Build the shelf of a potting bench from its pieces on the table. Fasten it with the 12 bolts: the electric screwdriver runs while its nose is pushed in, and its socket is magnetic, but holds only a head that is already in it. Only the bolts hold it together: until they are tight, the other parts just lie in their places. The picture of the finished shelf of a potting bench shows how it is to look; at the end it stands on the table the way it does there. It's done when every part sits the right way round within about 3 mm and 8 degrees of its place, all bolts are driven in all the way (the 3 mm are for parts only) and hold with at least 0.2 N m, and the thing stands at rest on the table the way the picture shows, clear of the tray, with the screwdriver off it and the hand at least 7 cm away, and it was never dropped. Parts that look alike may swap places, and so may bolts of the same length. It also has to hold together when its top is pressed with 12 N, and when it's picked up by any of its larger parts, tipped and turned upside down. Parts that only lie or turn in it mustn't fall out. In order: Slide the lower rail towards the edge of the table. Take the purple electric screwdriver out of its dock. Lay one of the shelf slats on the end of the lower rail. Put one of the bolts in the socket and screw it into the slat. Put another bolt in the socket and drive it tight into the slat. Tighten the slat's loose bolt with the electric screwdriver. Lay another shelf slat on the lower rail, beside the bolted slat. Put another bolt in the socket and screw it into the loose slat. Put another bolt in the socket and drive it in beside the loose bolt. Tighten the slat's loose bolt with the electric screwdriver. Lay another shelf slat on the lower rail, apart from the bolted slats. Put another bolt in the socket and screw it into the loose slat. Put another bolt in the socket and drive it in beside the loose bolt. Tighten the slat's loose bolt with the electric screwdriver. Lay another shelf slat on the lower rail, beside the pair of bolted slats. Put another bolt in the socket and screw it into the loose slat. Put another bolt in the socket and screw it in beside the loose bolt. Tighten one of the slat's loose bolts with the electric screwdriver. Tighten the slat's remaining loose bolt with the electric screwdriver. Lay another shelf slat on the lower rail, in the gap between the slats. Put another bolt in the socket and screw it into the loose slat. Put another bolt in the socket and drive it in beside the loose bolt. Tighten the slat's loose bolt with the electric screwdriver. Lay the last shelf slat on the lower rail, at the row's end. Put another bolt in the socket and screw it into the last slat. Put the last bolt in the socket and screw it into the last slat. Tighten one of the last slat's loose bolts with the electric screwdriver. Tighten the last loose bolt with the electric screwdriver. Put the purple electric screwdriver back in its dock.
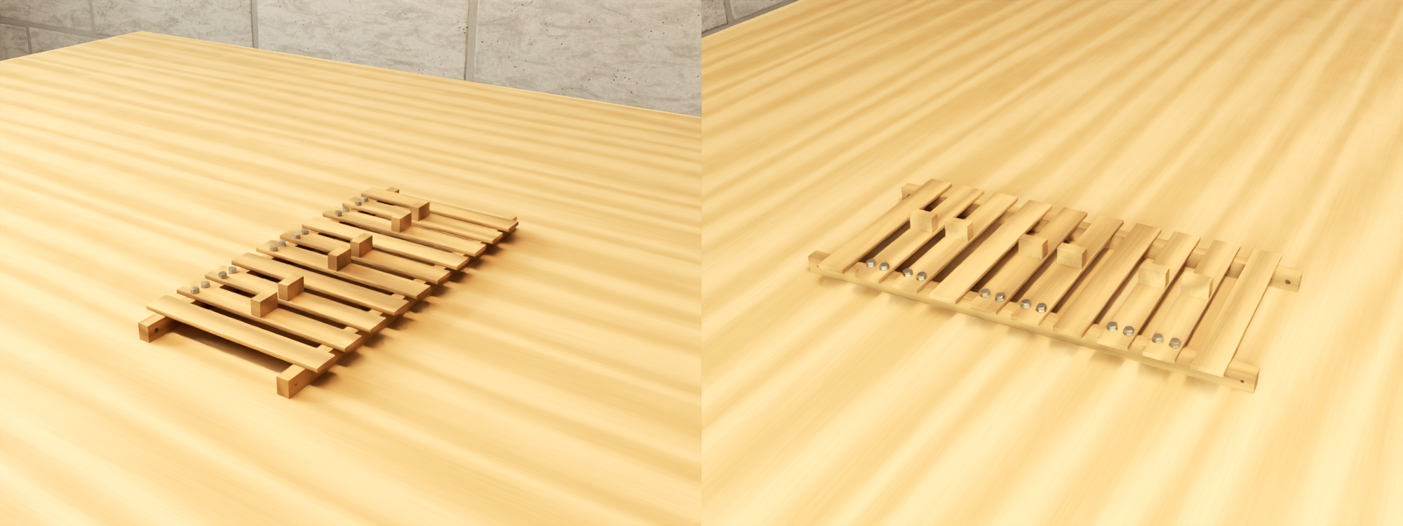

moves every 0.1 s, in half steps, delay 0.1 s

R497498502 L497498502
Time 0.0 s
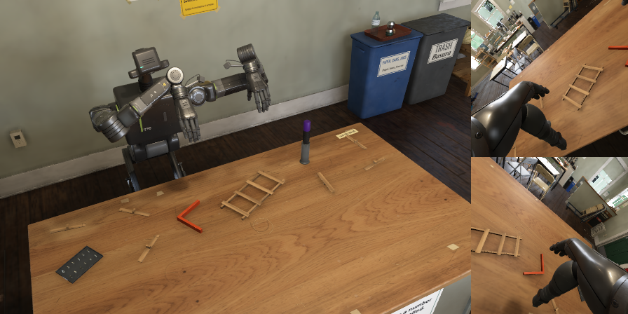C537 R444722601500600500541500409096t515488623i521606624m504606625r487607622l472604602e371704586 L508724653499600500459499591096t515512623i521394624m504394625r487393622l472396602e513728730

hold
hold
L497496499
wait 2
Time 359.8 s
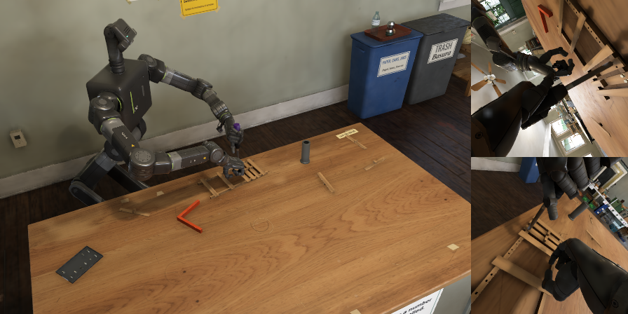C537 R482796615499600501584500554003t517534606i518560608m507543574r490540566l479539559e398732562 L499765641588527462540495591000t564403579i521467580m505472568r489473564l471455575e440754753

L502500503
L499500505
L496500505
L495500503
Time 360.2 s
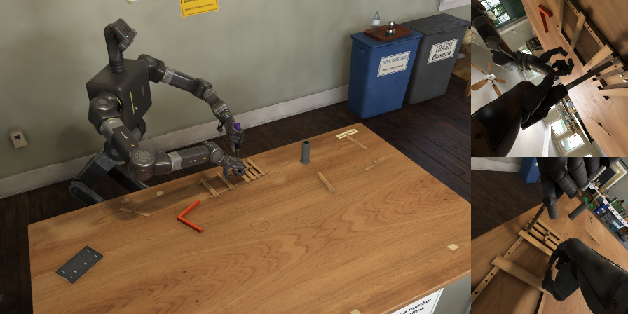C537 R482796615499600501584500553003t517534606i518560608m507543574r490540566l479539559e398732562 L499765641588528462541495591000t564403579i521467580m505472568r489473564l471455575e441753754

L494500501
L496500500
L499502498
L499504498
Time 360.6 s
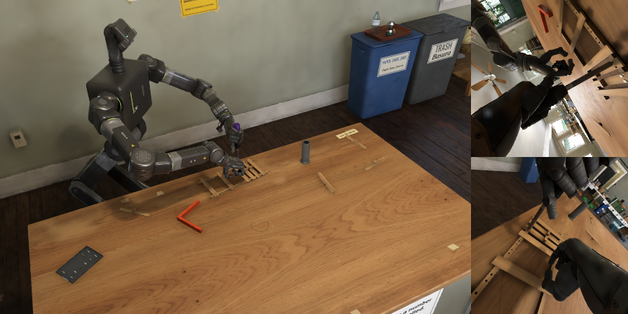C537 R482796615499600501584500554003t517534606i518560608m507543574r490540566l479539559e398732562 L499765641589527462540495591000t564403579i521467580m505472568r489473563l471455575e440754754

L499506498
L500508500
L500508500
L500508500
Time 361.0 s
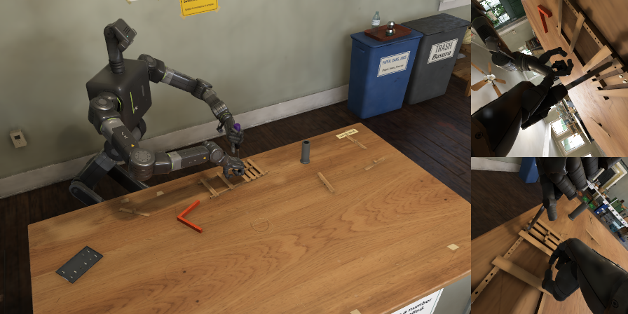C537 R482796615499600501584500553003t517534606i518560608m507543574r490540566l479539559e398732562 L499766641588527462541495591000t564403579i521467580m505472568r489473564l471455575e440754753

hold
hold
hold
hold
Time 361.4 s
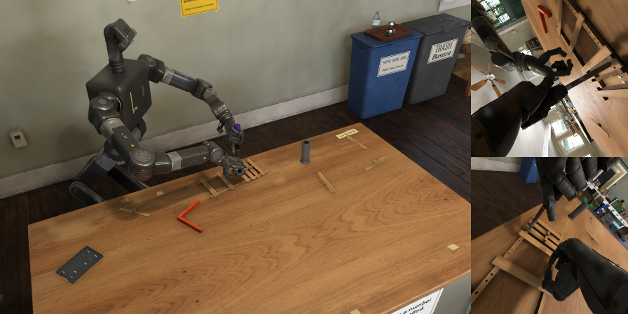C537 R482796615499600501584500554003t517534606i518560608m507543574r490540566l479539559e398732562 L500766641588528462541495591000t564403579i521467580m505472568r489473564l471455575e440754753

hold
hold
hold
hold
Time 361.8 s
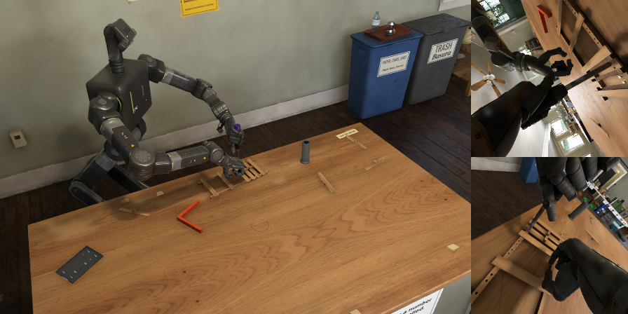C537 R482796615499600501584500554003t517534606i518560608m507543574r490540566l479539559e398732562 L500766641588528462541495591000t564403579i521467580m505472568r489473564l471455575e440754753

hold
L498500501
L498498501
L497496502
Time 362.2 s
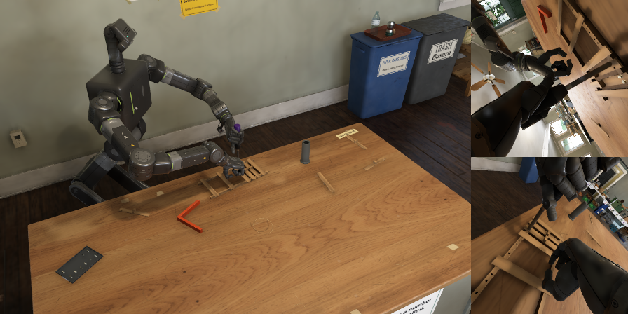C537 R482796615499600501584500554003t517534606i518560608m507543574r490540566l479539559e398732562 L500766641588528462541495591000t564403579i521467580m505472568r489473563l471455575e440754753

L497496502
hold
hold
hold
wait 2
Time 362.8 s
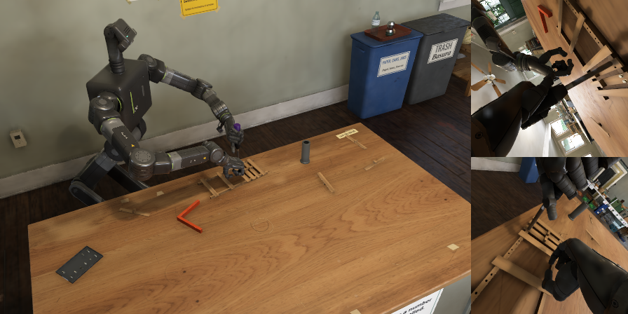C537 R482796615499600501584500554003t517534606i518560608m507543574r490540566l479539559e398732562 L499766641588527462540495591000t564403579i521467580m505472568r489473564l471455575e440754753

hold
hold
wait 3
L498498501500500500500
L502500499502500503500
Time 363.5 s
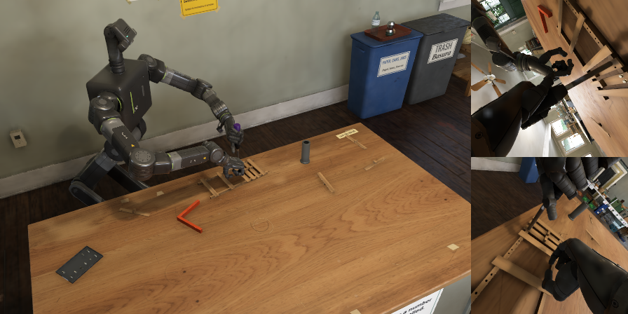C537 R482796615499600501584500553003t517534606i518560608m507543574r490540566l479539559e398732562 L499766641588527462541495591000t564403579i521467580m505472568r489473564l471455575e440754753

L507502496504500507500
L516504488508500514500
L524508481514500520500
L529512478517500525500
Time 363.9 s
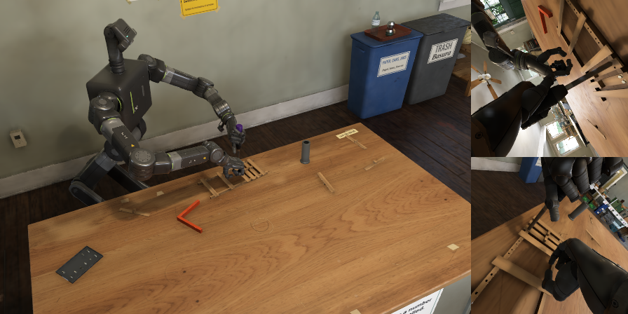C537 R482796615499600501584500554003t517534606i518560608m507543574r490540566l479539559e398732562 L502767640586535463541494591000t564403579i521467580m505472568r489473563l471455575e443751752

L531516477518500527500
L532520479519500528500e535442449
L532524479519500528500
L531524482519498528500
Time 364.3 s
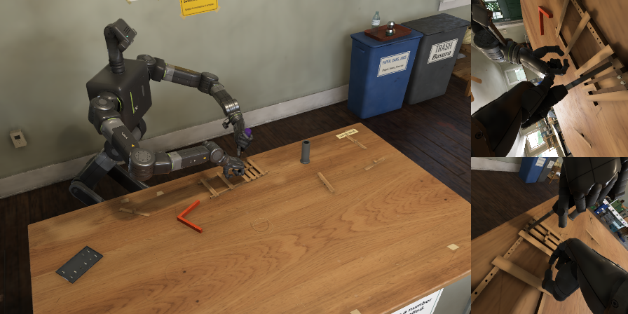C537 R482796615499600501584500554003t517534606i518560608m507543574r490540566l479539559e398732562 L508771635578555469543490590000t564403579i521467580m505472568r489473563l471455575e450740743

L527524482518500527500
L520520486515500521500
L511514491509500516500
L504502495
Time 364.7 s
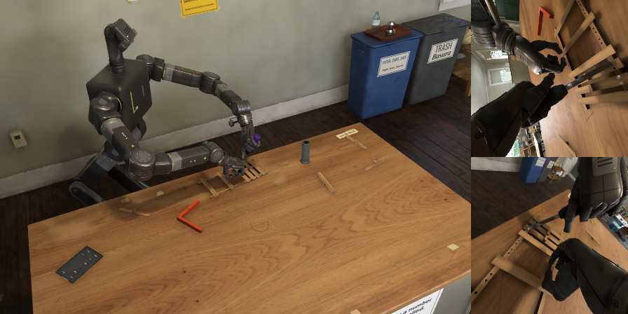C537 R482796615499600501584500554003t517534606i518560608m507543574r490540566l479539559e398732562 L513776632567571477544487589000t564403579i521467580m505472568r489473563l471455575e454734731

L498488501501500502500
L497472502
L498456504
L498454501
